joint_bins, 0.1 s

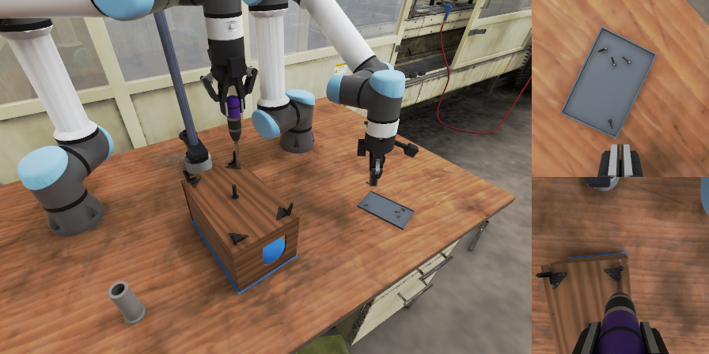R joints 49 1 87 89 90 49, 284 50 1117, 0 0 -100, 0 100 0, 34. L joints -13 -4 131 134 91 -149, 490 386 887, 12 4 -99, 69 -72 5, 2. Camera 861 -183 1394, -67 38 -64, 50 87 -2

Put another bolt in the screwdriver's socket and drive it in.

128 128 128 128 128 128 71 130 126 123 109 118 133 0
